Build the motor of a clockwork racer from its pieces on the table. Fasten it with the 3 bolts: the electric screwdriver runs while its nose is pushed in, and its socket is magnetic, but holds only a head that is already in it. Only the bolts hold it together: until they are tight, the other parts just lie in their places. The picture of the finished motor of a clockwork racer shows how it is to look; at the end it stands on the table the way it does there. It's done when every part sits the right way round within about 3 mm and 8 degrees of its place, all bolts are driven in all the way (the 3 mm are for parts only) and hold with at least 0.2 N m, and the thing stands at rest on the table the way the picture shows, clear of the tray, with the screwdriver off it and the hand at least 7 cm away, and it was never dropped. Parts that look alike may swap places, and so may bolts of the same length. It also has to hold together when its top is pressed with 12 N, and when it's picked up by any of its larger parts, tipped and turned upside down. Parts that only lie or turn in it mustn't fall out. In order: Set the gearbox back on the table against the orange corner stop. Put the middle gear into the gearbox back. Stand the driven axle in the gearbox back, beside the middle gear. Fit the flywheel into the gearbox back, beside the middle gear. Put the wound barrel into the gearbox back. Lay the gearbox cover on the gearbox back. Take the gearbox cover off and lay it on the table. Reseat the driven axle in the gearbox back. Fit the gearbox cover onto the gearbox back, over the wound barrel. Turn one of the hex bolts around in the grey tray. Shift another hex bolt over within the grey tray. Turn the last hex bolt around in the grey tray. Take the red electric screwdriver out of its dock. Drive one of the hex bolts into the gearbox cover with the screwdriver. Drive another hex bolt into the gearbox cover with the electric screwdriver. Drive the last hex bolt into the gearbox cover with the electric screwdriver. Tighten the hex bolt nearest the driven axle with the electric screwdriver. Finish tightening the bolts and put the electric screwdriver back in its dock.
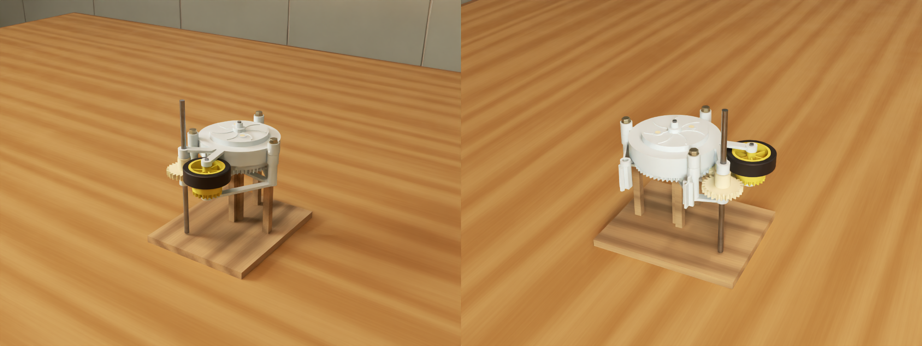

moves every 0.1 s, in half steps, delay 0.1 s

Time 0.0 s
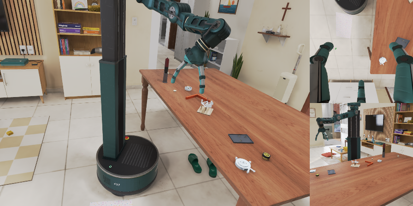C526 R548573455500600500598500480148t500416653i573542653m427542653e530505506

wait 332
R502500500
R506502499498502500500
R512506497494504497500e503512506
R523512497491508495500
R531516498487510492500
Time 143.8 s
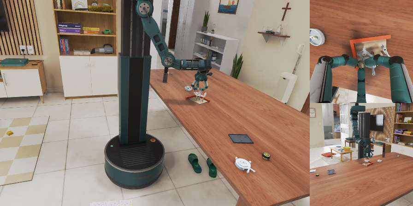C526 R595637600499599512496512401019t500481635i515509635m485509635e529578576

Ri495499497m505499497
Ri495499497m505499497
Rt500503498i495499497m505499497
Ri495499497m505499497
Ri495499497m505499497
Ri495499497m505499497
R498502498502498498500i495499497m505499497
R496506494506494498500i495499497m505499497
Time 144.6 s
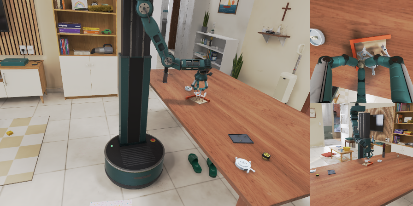C526 R595637600499599512496512401019t500481635i515509635m485509635e529578576

R496506494506494498500i495499497m505499497
R498504496i495499497m505499497
Ri495499497m505499497
R500502500i495499497m505499497
R500502500i495499497m505499497
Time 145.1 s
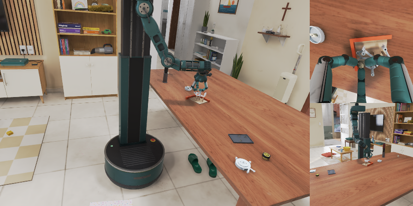C526 R594638599500599516499516401019t500481635i515509635m485509635e528578575

R500502500i495499497m505499497
R500502502i495500497m505499497
R500502502i495500497m505499497
Ri495500497m505499497
R500504502i495500498m505499497
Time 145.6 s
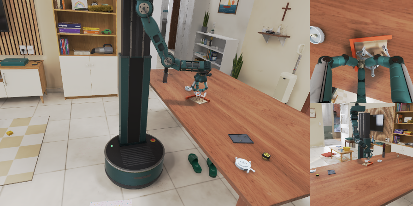C526 R594638600500599516499516401019t500481635i516509634m485509635e529578575

Ri495500498m505499497
R500504502i495500498m505499497
R500504504i495500498m505499497
Ri495500498m505499497
Ri495500498m505499498
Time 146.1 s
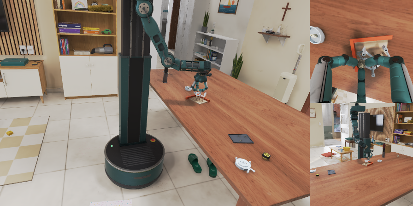C526 R594638600500599516499516401020t500481635i516509634m484509634e529578575

Ri495500498m505499498
Ri495500498m505499498
Ri495500498m505499498
Ri494500498m505499498
Ri494500498m505499498
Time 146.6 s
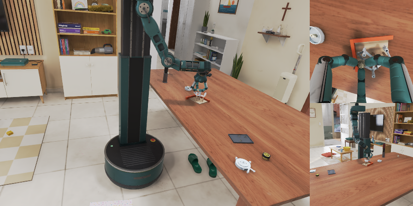C526 R594639600500599516499516401020t500481635i516509634m484509635e529578575

Ri494500498m505499498
Ri494500497m506499497
Ri494500497m506499497
Ri494500497m506499497
Ri494500497m506499497
Ri494500497m506499497
Ri494500497m506499497
Ri494500497m506499497
Ri494500497m506499497
Ri494500497m506499497
Ri494500497m506499497
Ri494500497m506499497
Rt500502499i494500497m506499497
Ri494500497m506499497
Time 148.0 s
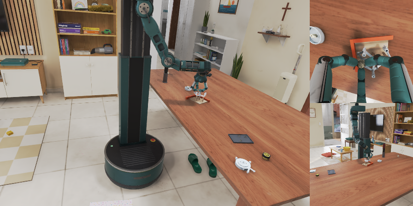C526 R594639600500599516499516401019t500481635i515509635m485509635e529578575

Ri494500497m506499497
Ri494500497m506499497
Ri494500497m506499497
Ri494500497m506499497
Ri494500497m506499497
Ri494500497m506499497
Ri494500497m506499497
Ri494500497m506499497
Ri494500497m506499497
Ri494500497m506499497
Ri494500497m506499497
Ri494500497m506499497
Ri494500497m506499497
Ri494500497m506499497
Ri494500497m506499497
Ri494500497m506499497
Ri494500496m506499496
R498502502492500500500i494500496m506499496
R498502502476500499500i494500497m506499497
R498504502474500498500i494500497m506499497
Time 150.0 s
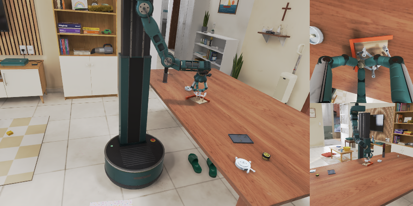C526 R594639600500599511499511401019t500481635i516509634m485509635e528578576

R498512502i494500497m506500497
R498514500i494500497m506500497
Ri494500497m506500497
Ri494500497m506500497
Ri494500497m506500497
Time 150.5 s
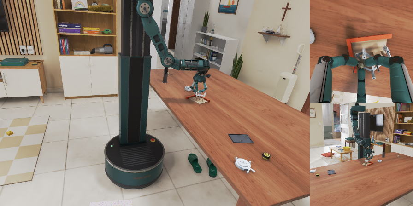C526 R594641600500600502499502400019t500481635i516509634m485509635e528578578

Ri494500497m506500497
Ri494500497m506500497
R500500500i494500497m506500497
Ri494500497m506500497
Ri494500497m506500497
Ri494500497m506500497
Ri494500497m506500497
Ri494500497m506500497
Ri494500497m506500497
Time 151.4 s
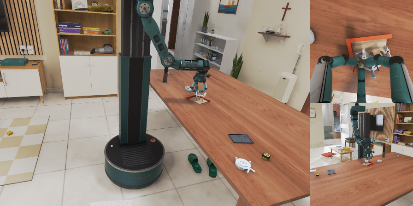C526 R594641600500600502499502400019t500481635i516509634m485509635e528578578

Ri494500497m506500497
Ri494500497m506500497
Ri494500497m506500497
Ri494500497m506500497
Ri494500497m506500497
Ri494500497m506500497
Ri494500497m506500497
Ri494500497m506500497
Ri494500497m506500497
Ri494500497m506500497
Ri494500498m506500497
Ri494500498m506500497
Ri494500497m506500497
Ri494500497m506500497
Ri494500497m506500497
Ri494500497m506500497
Ri494500497m506500497
Ri494500497m506500497
Ri494500497m506500497
Ri494500497m506500497
Ri494500497m506500497
Ri494500497m506500497
Ri494500497m506500497
R498500500i494500497m506500497
R498502500502500498500i494500497m506500497
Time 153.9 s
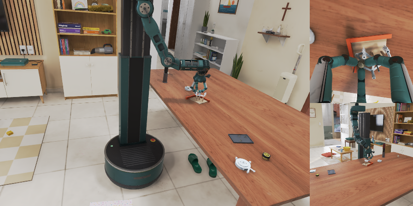C526 R594641600500600502499502400019t500481635i515509635m485509635e528578578

R498506500i493500497m506500497
R498508500i493500497m506500497
R500508500i493500497m506500497
Ri493500497m506500497
R500502500i493500497m506500497
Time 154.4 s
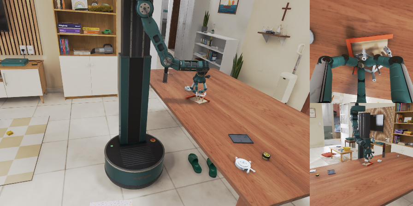C526 R594643600501600503500503400019t500481635i515509635m485509635e527578578

R498502500i493500497m506500497
R498504500i493500496m506500497
Rt500502499i493500496m506500497
R500502500i493500496m506500497
R500502500i493500497m506500497
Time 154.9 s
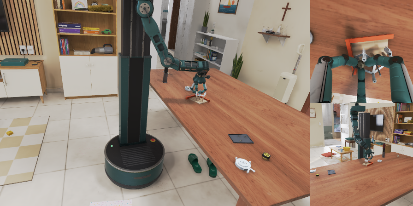C526 R594643600501600503499503400019t500481635i515509635m485509635e527578578

R500502500i493500497m506500497
R500502500i493500497m506500497
Ri493500497m506500497
Ri493500497m506500497
Ri493500497m506500497
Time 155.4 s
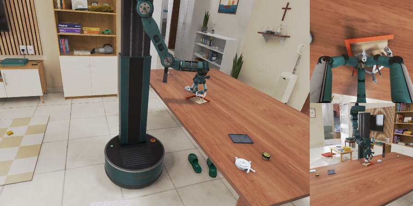C526 R594644600501600503499503400019t500481635i515509635m485509635e528578578

Ri493500497m506500497
Ri493500497m506500497
Ri493500497m506500497
Ri493500497m506500497
Ri493500497m506500497
Ri493500496m506500497
Ri493500496m506500497
Ri493500496m506500497
Ri493500497m506500497
Ri493500497m506500497
Ri493500497m506500497
Ri493500497m506500497
Ri493500497m506500497
Ri493500497m506500497
Ri493500497m506500498
Ri493500497m506500498
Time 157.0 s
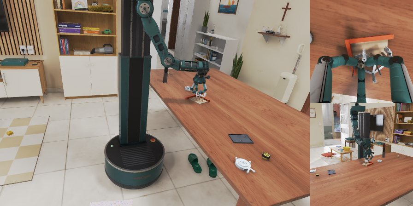C526 R594644600501600503500503400019t500481635i515509635m485509635e528578578

Ri493500497m506500498
Ri493500497m506500497
Ri493500497m506500497
Ri493500497m506500497
Ri493500497m506500497
Ri493500497m506500497
Ri493500497m506500497
Ri493500497m506500497
Ri493500497m506500497
Ri493500497m506500497
Ri493500497m506500497
Ri493500497m506500497
Ri493500497m506500497
Ri493500497m506500497
Ri493500497m506500497
Ri493500497m506500497
Ri493500497m506500497
Ri493500497m506500497
Rt500501499i496500498m504500498
Rt500501500i499500500m501500500
Rt500499500i501500500m499500500
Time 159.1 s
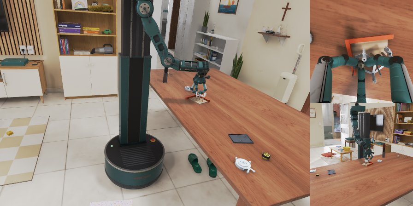C526 R594644600501600503500503400019t500481635i516509635m485509635e528578578

Rt500498500i501501500m498501500
Rt500497500i502501500
Rt500497500i503501500m497502500
hold
hold
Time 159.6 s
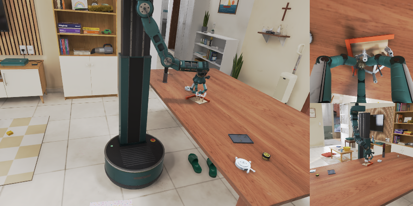C526 R594644600501600503500503400025t500478635i518510635m483510635e528578578

R500494500t500499501i502501501m498501501
R500480500t500499501
R498468500t500499501m498501501
R500462500m499501501
R502460500
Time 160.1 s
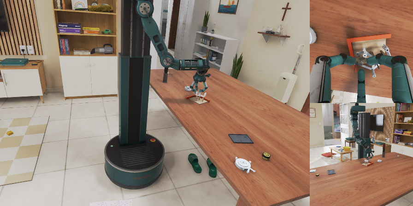C526 R594639600501600503500503400029t500477636i520511636m480511636e527579578

R506460502
R512460503
R528458506
R538456508
R540460508
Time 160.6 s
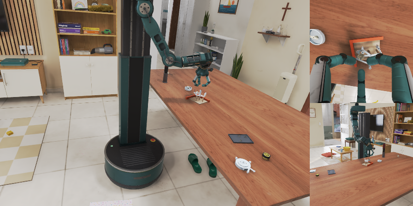C526 R598628601501600503500503400030t500476636i520512636m480512636e530577578

R532470508
R518484505
hold
hold
hold
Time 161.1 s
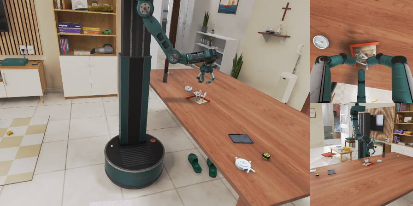C526 R604622602501600503500503400030t500476636i520512636m480512636e537572579

hold
B499500500
B494500500
B484500500
R498500502 B474500500
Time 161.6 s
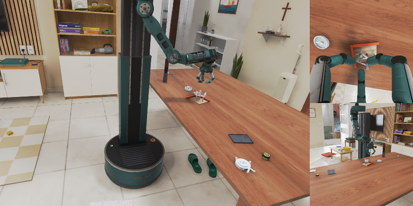C526 R603623603501600503499503400030t500476636i520512636m480512636e537572580

B465500500
B457500499
B450500499
B443500499
B438500500
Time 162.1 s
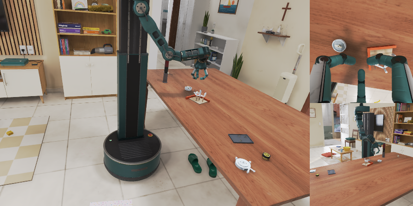C526 R596623625501600503499503400030t500476636i520512636m480512636e530572599

B435500500
B433500499
B432500499
R500500498 B433500499
B436500499
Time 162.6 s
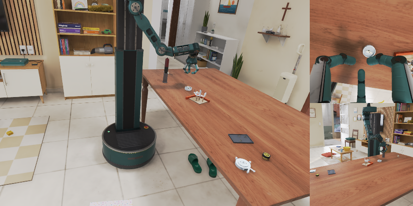C526 R584623660501600503499503400030t500476636i520512636m480512636e519572633

B440500499
R500500500 B444500500
B451500500
B459500500
B467500500
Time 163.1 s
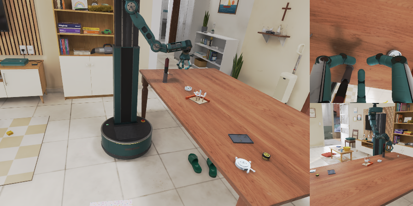C526 R575623689501600503499503400030t500476636i520512636m480512636e509572663

B477500500
B486500500
hold
hold
hold
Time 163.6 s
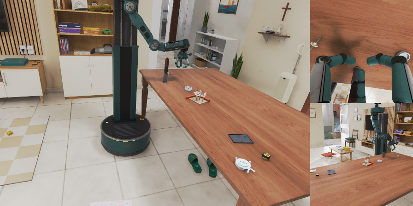C526 R572623697501600503499503400030t500476636i520512636m480512636e505572674

hold
hold
R500498502
hold
hold
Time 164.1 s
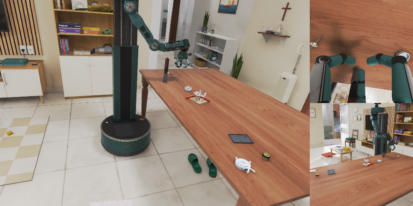C526 R572623697501600503499503400030t500476636i520512636m480512636e505572674

hold
hold
hold
hold
R500500502t500503500i499499500m502499500
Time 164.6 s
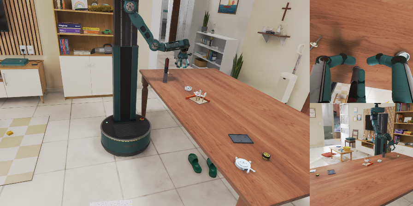C526 R572622697501600503499503400030t500476636i520512636m480512636e505572674

R495496514500494500500t500502499m502499499
R490492529500486500500t500504498i496498498m504497497
R487488549498478500500t500505497i493496496m507496496
R482486565498472500500t500504498
R480484577498468500500t500503499
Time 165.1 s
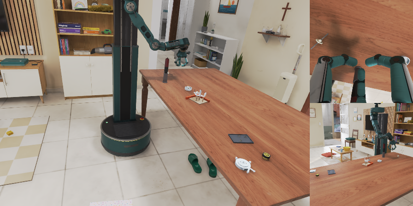C526 R570621705501600502512502401019t500482634i515509633m485509633e506571677

R477482581500466502500t500497503i503502504m496502504
R477482581500464502500t500497503
R477482581498464500500
R477482581498464500500i502501501m498501501
R477482579500466500500
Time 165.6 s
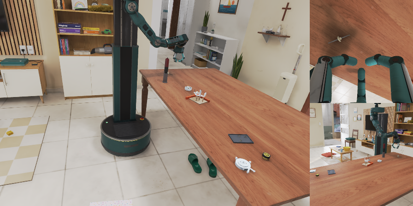C526 R564616727500600501543500410023t500480636i517510637m483510637e509567688

R478482575500468502500
R480484567500470502500
R485488553500476500500
R490490541500482500500
R495494524500490500500
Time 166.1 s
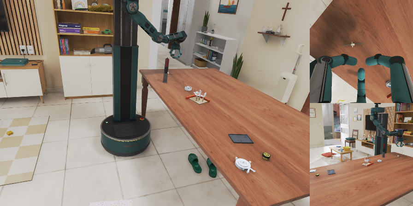C526 R559612745500600500566500425024t500480637i517510636m482510637e512560700

hold
hold
hold
hold
R500502500
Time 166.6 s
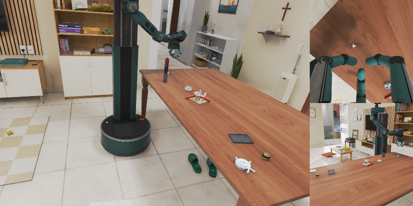C526 R558611747500600500568500427024t500480637i517510636m482510637e512558703

R500510500e500512500
R500524500e500526500
R498538500e500540500
R500548500e500550500
R500556500e500560500
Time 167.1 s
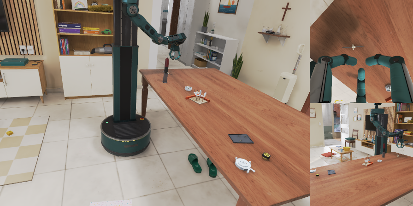C526 R558618747500600500568500427024t500480637i517510636m482510637e512563702

R500562500e502566500
R500564500e502574500
R502562500e504580502
R502558500e506580502
R502550500e506578504
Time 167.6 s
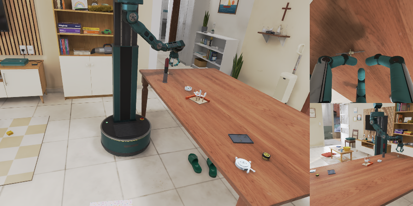C526 R558635747501600500568500427024t500480637i517510636m482510637e511576702

R502538502e508572504
R502524502e508558504
Re508540504
hold
R500500500
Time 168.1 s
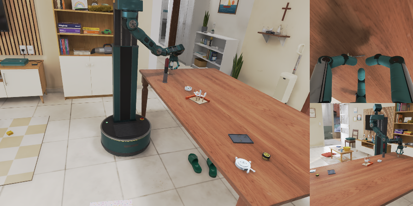C526 R558643747500600500568500427024t500480637i517510636m482510637e512588702

hold
hold
hold
hold
R500508498
R498516498
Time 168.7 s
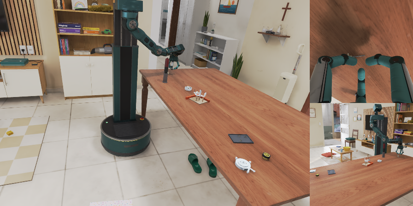C526 R558643747500600500568500427024t500480637i517510636m482510637e512589703

R498518500
R500514500
R500506500
hold
hold
hold
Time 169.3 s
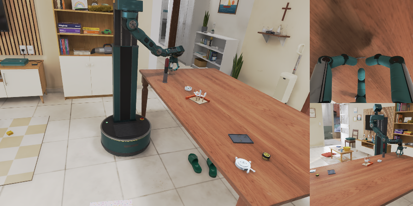C526 R558646747500600500568500427024t500480637i517510636m482510637e512589702

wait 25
R500500500
hold
hold
R496514502
R492532502500502500500
R492540502
R496540502
R498538502
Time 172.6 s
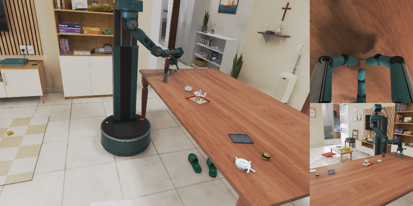C526 R557652747500600500567500426024t500480637i517510636m482510637e511590702

R500532500
R500518500
hold
hold
Rt500502501i499500501m501499501
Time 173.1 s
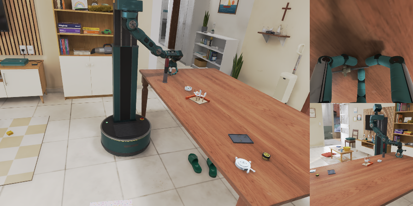C526 R557658747500600500567500426023t500480636i517510636m482510636e512589703

Rt500501500i499500500m501500500
Rt500503499i496498498m504498498
Rt500506497i493496496m508496496
Rt500506497i492495495m508495495
R500504498
Rt500504499i495497498m504497498
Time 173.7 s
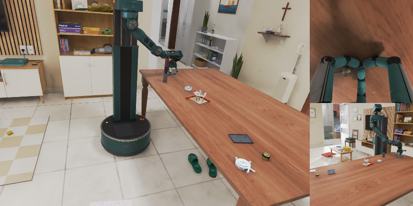C526 R557658747500600500568500426009t500486633i510506632m489506632e512589703

Ri497499500
hold
Rt500500501i500500501m501499500
Rt500499501
hold
Rt500502500i498499500m503498500
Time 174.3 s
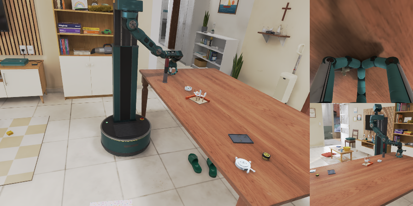C526 R557658747500600500567500426006t500488634i509505633m490506633e512589703

hold
Rt500501501i499500501m502499501
Rm502499500
hold
Rm502499499
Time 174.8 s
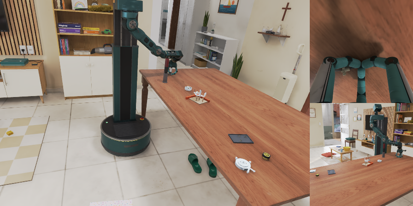C526 R557658747500600500568500426005t500489634i509505633m490506634e512589703

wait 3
R500500500
R500488500
R502480502502496498500t500501499
R504476504504492492500t500502499i498499499
R506482504507484486500
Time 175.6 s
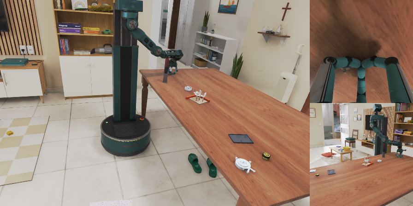C526 R557656747500600501568500427005t500489635i509505634m490506634e511590702

R510492509509474478500i498499499m503498499
R513498513514464471500t500502499i497498498m504498498
R511502515514456467500t500503499i496498498m505497498
R507500514514452465500m505497497
R503498514514448467500t500501500i498499499m503498499
